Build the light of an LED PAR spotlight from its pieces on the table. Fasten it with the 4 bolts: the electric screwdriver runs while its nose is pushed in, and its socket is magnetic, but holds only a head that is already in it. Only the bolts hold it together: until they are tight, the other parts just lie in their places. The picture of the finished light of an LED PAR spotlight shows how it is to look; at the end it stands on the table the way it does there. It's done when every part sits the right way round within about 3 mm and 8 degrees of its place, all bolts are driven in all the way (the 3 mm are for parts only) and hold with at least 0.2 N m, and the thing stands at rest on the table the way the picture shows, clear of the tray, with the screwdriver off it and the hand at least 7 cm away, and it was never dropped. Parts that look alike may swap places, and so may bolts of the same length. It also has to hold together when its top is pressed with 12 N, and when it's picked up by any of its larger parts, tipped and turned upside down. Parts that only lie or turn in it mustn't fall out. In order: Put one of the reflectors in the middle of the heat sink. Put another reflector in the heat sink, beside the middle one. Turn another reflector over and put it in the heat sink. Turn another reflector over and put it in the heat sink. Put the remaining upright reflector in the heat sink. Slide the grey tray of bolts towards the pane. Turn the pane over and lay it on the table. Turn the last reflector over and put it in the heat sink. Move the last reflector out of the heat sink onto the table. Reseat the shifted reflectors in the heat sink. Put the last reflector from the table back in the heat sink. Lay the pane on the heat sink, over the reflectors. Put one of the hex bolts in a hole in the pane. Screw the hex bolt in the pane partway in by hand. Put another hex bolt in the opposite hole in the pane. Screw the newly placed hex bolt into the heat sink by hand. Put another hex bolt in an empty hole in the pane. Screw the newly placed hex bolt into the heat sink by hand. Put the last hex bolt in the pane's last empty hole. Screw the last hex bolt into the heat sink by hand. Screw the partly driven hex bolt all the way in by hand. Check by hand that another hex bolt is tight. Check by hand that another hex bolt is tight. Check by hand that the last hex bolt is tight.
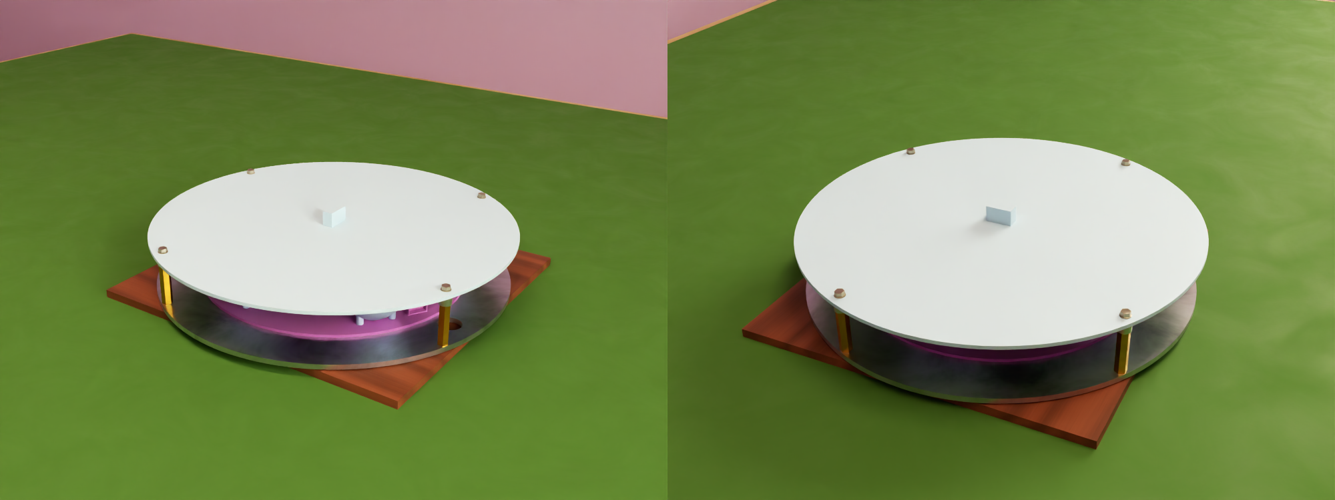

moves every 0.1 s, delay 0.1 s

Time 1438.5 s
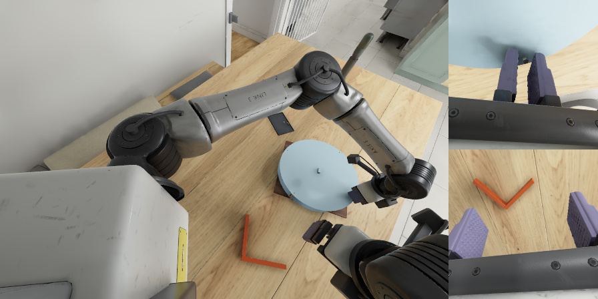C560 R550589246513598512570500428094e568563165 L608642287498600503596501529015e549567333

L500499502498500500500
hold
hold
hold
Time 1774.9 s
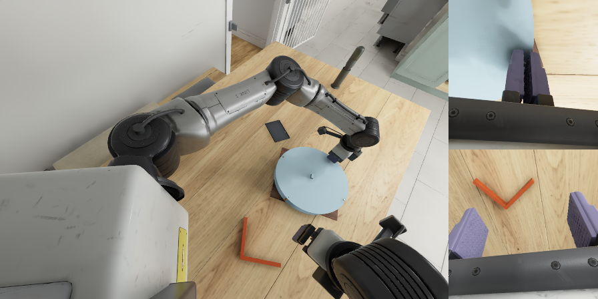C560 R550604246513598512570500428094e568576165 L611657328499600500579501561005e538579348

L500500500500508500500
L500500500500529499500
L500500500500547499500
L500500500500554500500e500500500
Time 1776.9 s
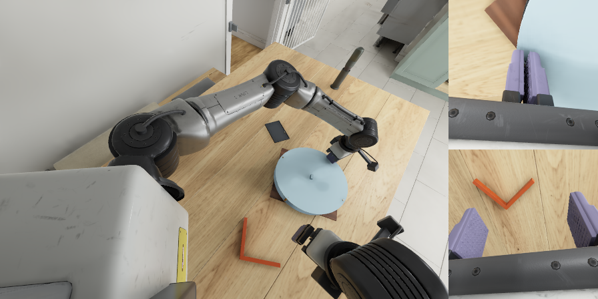C560 R550605246513598512570500428094e568577165 L611658327500600498402500478004e537583349

L500500500500556500500
L500500500500556500500
L500500499500556500500e500500500
L500500499500557500500
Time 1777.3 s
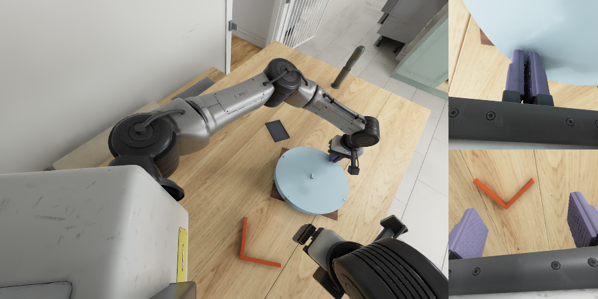C560 R550603246513598512570500428094e568576165 L610656328499600499417500555004e537581349

L500500499500556500500
L499500500499556500500e499499500
L499500500499548500514
L499500500500527500511
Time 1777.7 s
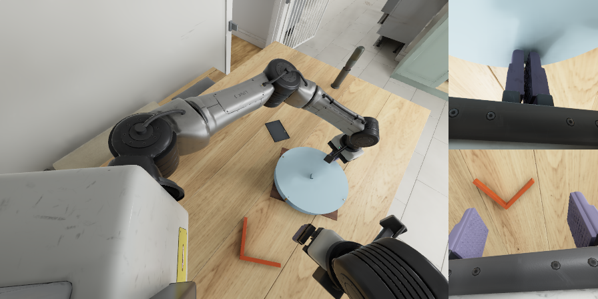C560 R550604246513598512570500428094e568577165 L610658328499600499479501598004e537583349

hold
hold
hold
hold
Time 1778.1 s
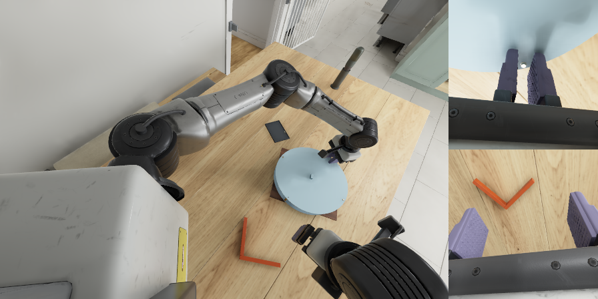C560 R550604246513598512570500428094e568577165 L610658328499600499486500599015e537583349

L501500500500492500500
L500500500500471500500
L500500500500453500500e501499500
L500501501500445500500
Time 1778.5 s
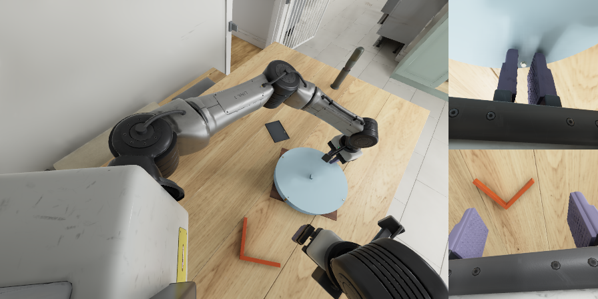C560 R550604246513598512570500428094e568576165 L610657328499600499452500588015e537582349

L501500500500444500500
L500500500500443500500e500498500
L500500500500444500500
L500500500500444500500
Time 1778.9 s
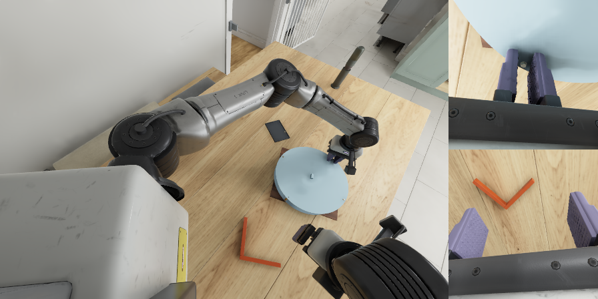C560 R550603246513598512570500428094e568576165 L610657327500600499403501526015e537581349

L500500499500444500500e500499499
L500500499500443500500
L501500500500443500500
L500501500500444500500e501499500
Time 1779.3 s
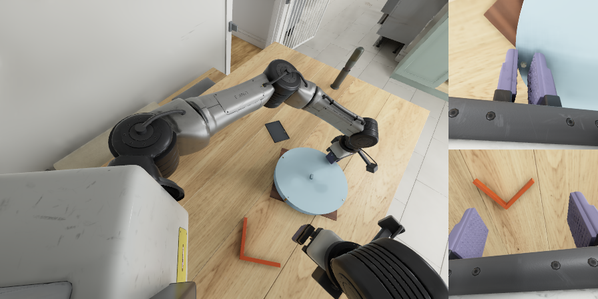C560 R550605246513598512570500428094e568577165 L611658327501600499415500448015e537583349

L500500500500444500500
L500499500500444500500
L500500500500443500500e500498500
L499500500500444500500
